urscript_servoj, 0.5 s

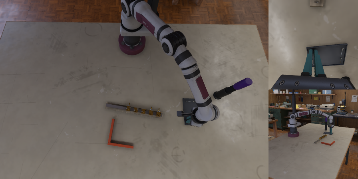R joints -31 72 44 -16 72 -68, 486 307 21, 2 8 -100, -98 21 -1, 6. Camera 559 9 781, -30 1 -95, -1 100 1
servoj([-0.5400, 1.2482, 0.7638, -0.2823, 1.2562, -1.1946])
rq_move(236)

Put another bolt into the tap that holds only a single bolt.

servoj([-0.6151, 1.2018, 0.7702, -0.7490, 1.5553, -1.2234])
rq_move(255)
